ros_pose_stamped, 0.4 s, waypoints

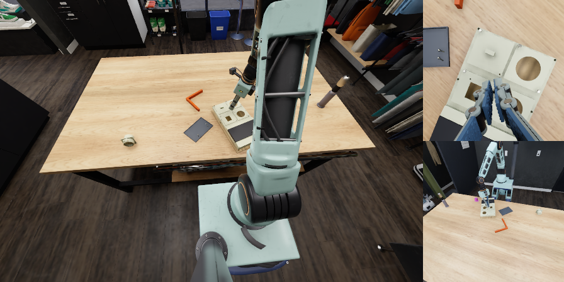R 521 -36 861, 12 22 -97, 85 -53 -1, 6. Base. Camera -14 129 1427, 50 -5 -87, -9 -100 0
pose: {position: {x: 0.5213, y: -0.0357, z: 0.8607}, orientation: {x: -0.869, y: -0.478, z: -0.107, w: 0.065}}
gripper: {position: 0.0057}
base: {forward: 0.0000, left: 0.0000, turn_left: 0.000}

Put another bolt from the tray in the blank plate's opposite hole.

pose: {position: {x: 0.5467, y: -0.0196, z: 0.8474}, orientation: {x: -0.876, y: -0.482, z: 0.001, w: 0.004}}
gripper: {position: 0.0000}
base: {forward: 0.0000, left: 0.0002, turn_left: 0.000}
